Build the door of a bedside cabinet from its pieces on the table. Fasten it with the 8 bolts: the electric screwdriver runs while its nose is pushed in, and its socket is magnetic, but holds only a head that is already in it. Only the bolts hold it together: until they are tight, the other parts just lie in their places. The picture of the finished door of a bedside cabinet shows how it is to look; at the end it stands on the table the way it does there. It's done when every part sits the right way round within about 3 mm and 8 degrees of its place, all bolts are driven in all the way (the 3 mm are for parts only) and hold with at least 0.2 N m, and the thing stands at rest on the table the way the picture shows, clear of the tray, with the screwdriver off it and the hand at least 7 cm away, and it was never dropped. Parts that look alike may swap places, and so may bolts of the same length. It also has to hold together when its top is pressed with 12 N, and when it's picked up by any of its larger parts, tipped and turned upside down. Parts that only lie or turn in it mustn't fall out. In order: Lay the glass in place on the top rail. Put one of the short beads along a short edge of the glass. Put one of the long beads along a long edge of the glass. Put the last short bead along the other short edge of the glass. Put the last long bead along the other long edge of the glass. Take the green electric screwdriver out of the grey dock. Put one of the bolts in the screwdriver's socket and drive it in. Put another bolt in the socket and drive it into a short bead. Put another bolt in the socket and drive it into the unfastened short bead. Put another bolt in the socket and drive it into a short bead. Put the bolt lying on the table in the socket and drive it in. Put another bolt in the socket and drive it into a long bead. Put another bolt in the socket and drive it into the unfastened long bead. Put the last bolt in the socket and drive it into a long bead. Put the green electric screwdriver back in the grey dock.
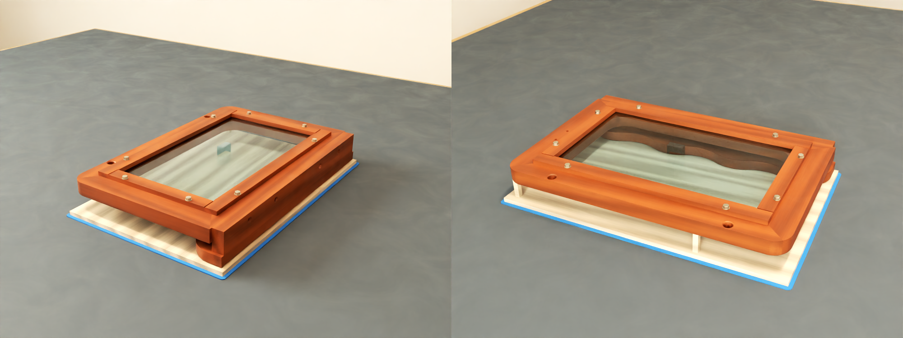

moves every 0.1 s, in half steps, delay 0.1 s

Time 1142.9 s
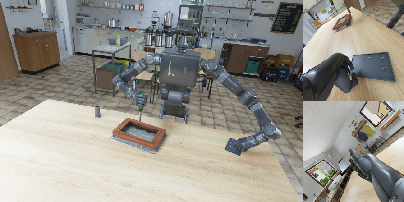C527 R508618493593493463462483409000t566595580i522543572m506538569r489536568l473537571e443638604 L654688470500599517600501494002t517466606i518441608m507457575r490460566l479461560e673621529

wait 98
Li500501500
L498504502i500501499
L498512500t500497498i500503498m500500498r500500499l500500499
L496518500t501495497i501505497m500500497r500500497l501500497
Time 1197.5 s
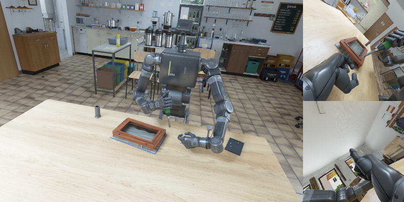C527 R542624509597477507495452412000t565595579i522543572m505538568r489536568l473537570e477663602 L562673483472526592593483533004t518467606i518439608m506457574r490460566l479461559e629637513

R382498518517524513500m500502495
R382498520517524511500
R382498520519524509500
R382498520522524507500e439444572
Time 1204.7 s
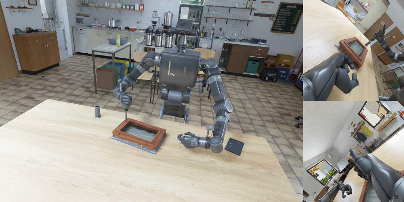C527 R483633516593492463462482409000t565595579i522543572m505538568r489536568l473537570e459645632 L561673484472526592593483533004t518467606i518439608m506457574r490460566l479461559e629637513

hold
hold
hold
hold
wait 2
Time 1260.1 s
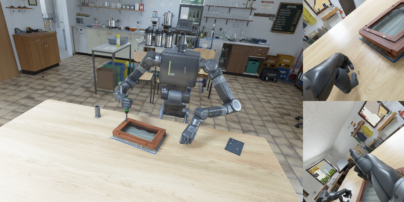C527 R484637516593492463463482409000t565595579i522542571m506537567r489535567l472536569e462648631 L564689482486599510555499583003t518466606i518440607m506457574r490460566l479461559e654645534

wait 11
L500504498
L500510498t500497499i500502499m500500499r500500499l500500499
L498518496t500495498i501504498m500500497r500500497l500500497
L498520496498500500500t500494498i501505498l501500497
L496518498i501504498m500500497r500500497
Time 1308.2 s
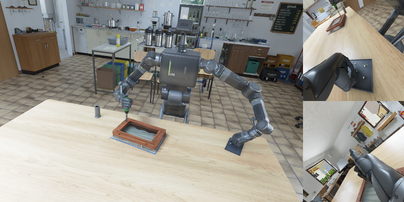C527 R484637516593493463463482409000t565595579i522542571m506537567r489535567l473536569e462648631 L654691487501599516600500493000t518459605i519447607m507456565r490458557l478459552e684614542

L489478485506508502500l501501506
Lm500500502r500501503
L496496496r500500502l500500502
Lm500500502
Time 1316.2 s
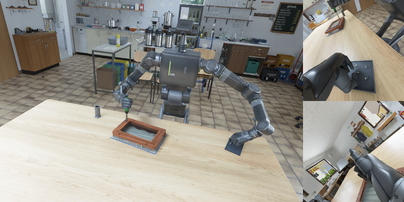C527 R484637516593493463463482409000t565595579i522542571m506537567r489535567l473536569e462648631 L654691487501598520599501489002t518465606i518440607m507457573r490460565l479461559e682616540

L498512500t500502501i500499501m500500502r500500501l500500501
L498508498m500500502l500500502
L498508498m500500502
L498508498m500500501l500500501
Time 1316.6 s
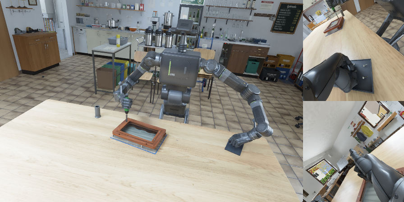C527 R484637516593493463463482409000t565595579i522542571m506537567r489535567l473536569e462648631 L654694487501598520599501488002t518465606i518441608m507457574r490460566l479461559e681618540

L498506498
hold
Lt499501501
hold
Lt499499500i500501500
Lt499496499i500503499m500500498r500500498l500500499
Lt500494498i501506498m500500497r500500497l501500497
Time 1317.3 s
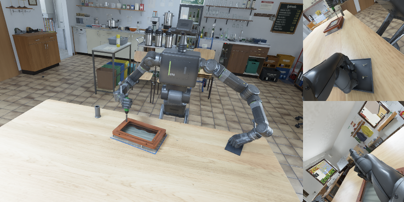C527 R484637516593493463463482409000t565595579i522542571m506537567r489535567l473536569e462648631 L654694487501598520599501488001t518465606i519441607m507457574r490460566l479461560e681618540

Li501505498m500500497
Lm500500497r500500497
L498502500t500498499i500502499m500500497r500500497l500500498
Lt500498500m500500497l500500498
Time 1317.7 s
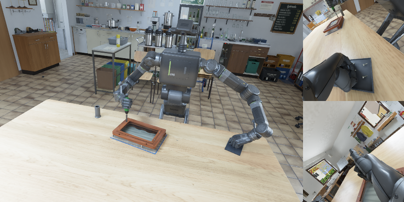C527 R484637516593493463463482409000t565595579i522542571m506537567r489535567l473536569e462648631 L654695487501598520599501488000t518460604i519446605m507457570r490460562l479461557e681618539

Lt500497500i500503500m500500497r500500497l500500498
Lm500500497l500499498
Lm500500497r500499497l500499498
Lt500496499i500504499m500500497l500499498
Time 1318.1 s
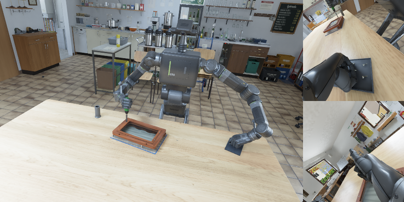C527 R484637516593493463463482409000t565595579i522542571m506537567r489535567l473536569e462648631 L654695487501598520599501488000t518460604i519446606m507457567r490460559l479460554e681618539

Lr500499498l500499498
Li501504498m500499498r500499498
Ll500499499
L498498500m500499499r500499499l500499499
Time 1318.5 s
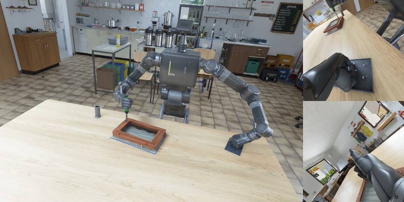C527 R484637516593493463463482409000t565595579i522542571m506537567r489535567l473536569e462648631 L654695487501598520599501488000t518459605i519446607m507456564r490458557l478459552e681618539

L498490500m500499499r500498499
L498480498
L498470498t500495498
L498466498i500505498
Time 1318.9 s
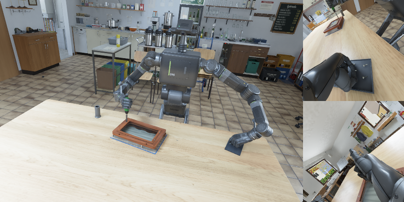C527 R484637516593493463463482409000t565595579i522542571m506537567r489535567l473536569e462648631 L654692487501598520599501488000t518459605i519446607m507455563r490457556l478458551e682616540

L498468500
L498478498
L498488498i501505497
hold
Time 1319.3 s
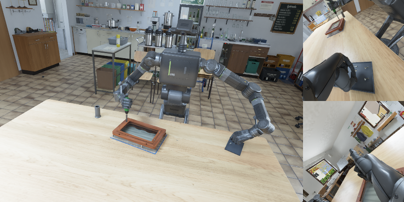C527 R484637516593493463463482409000t565595579i522542571m506537567r489535567l473536569e462648631 L654687487501598520599501488000t518459605i519446607m507455562r490457556l478458551e683614541

hold
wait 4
Lt501495497
hold
hold
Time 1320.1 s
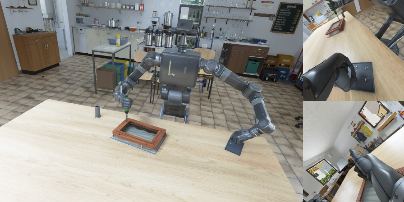C527 R484637516593493463463482409000t565595579i522542571m506537567r489535567l473536569e462648631 L654687487501598520599501488000t518459605i519446607m507455562r490457556l478458551e683614541

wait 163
L496498498
R498498498 L484496497504496498500
R498484500500500496500e492492503 L466494496510492499500
R504466498500498498500 L440494496520486497500
R516448499498496500500 L420492497526482498500
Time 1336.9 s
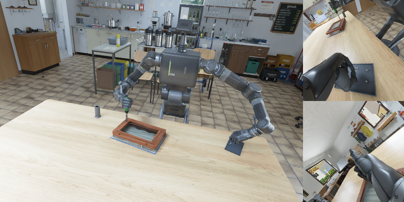C527 R484636516593493463463483409000t565595579i522542571m505537567r489535567l473536569e460646632 L650687487501597524600501492000t518459605i519446607m507455562r490457556l478458551e682616539

R546448495492492501500 L406492496530478498500e470524468
R579464491486484501500 L400490493532476500500
R601480485480480501500 L398490491534476502500
R610488481480478501500e526542444 L398490491534476502500
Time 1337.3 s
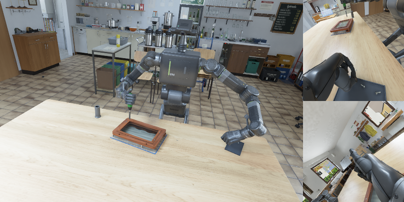C527 R497627515596490473471475408000t565595579i522542571m505537567r489535567l473536569e461649627 L630685487496589546600500508000t518459605i519446607m507455562r490457556l478458551e675621533

R614490480480478499500 L398490491536474504500
R616492480480476497500 L398488493534474504500
R615492484480478495500e549542431 L400488493534474506500
R617492486480476493500 L400490495532474508500
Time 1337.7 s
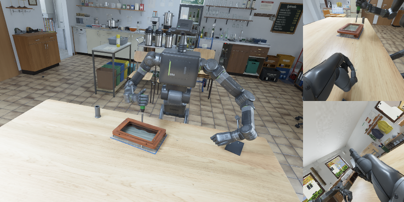C527 R517626512598485487483464408000t565595579i522542571m505537567r489535567l473536569e469658614 L612682486486578561597499523000t518459605i519446607m507455562r490457556l478458551e667627528

R613492486483478491500 L400492495531476510500
R609492485483478489500 L398490495531476512500
R609492485483478489500e569526433 L398490495531474512500e457528487
R607492487485478489500 L400492495531474514500
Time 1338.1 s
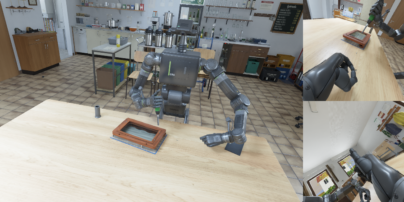C527 R539624510597477505493454411000t565595579i522542571m505537567r489535566l473536569e482664601 L592680486471562573593499538000t518459605i519446607m507455562r490457556l478458551e658634525

R597496489487480489500 L402492497531474516500
R581502490491484489500 L402492501529476516500
R561508490495488492500 L410492502527478516500
R543512491496492496500m500502495 L420490500523480514500
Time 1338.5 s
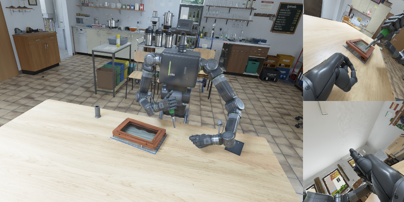C527 R558624507593470520501447415000t565595579i522542571m505537567r489535566l473536569e495666592 L571678485451540578584498553000t518459605i519446607m507455562r490457556l478458551e650640525

R523514492 L438492500517484511500
R510512495498498500500 L452492501511488509500e486512505
R504510496 L472494502506492506500
R502508498 L488496501
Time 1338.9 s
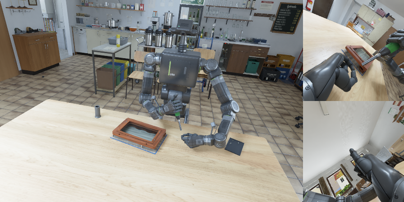C527 R562626506592468522502447415000t565595579i522542571m505537567r489534566l473536569e499667589 L561676485443529577580498560000t518459605i519446607m507455562r490457556l478458551e646643525

hold
R500500500498502502500
hold
R498498502
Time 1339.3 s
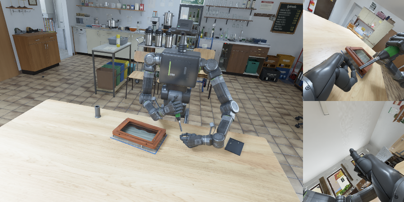C527 R562627506593469522502446416000t565595579i522542571m505537567r489534566l473536569e499667589 L560676485442529576579499561000t518459605i519446607m507455562r490457556l478458551e646643526

hold
hold
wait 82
L496496502502504498500
L494492504504510494500
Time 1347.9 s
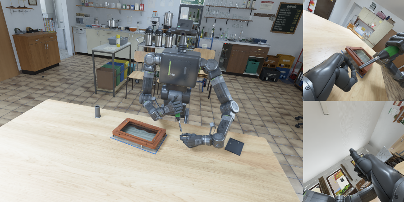C527 R562627506593469522502446416000t565595579i522542571m505537567r489534566l473536569e499667589 L560676485443529577580498560000t518459605i519446607m507455562r490457556l478458551e646643525

L492490503507516490500
L494492504507520488500
L494492504507520490500
L494490506504516494500
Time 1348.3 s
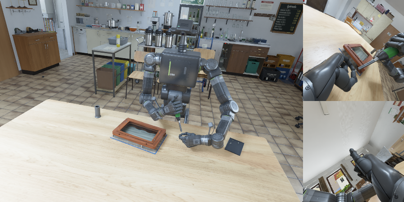C527 R562627506593469522502446416000t565595579i522542571m505537567r489534566l473536569e499667589 L560675486454528584586491550000t518459605i519447607m507455562r490457556l478458551e642641520

L496490506502510496500
L496492504
L496492504
hold
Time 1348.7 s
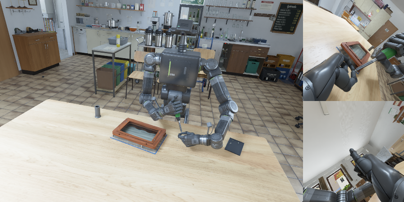C527 R562627506593469522502446416000t565595579i522542571m505537567r489534566l473536569e499667589 L559673487458528586588489546000t518459605i519447607m507455562r490457556l478458551e640640519

L498494504500502500500
L498494504502504498500
L496494502502508496500
L496496502502508496500
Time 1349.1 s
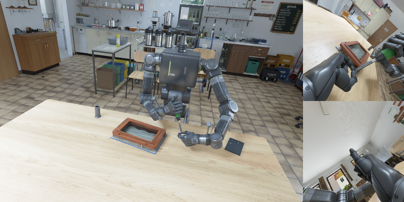C527 R562627506593469522502446416000t565595579i522542571m505537567r489534566l473536569e499667589 L559673487460528588589487544000t518459605i519446607m507455562r490457556l478458551e639639518

L496498502502510496500
L498498500504510496500
L498496498502510496500
L500496500502508496500
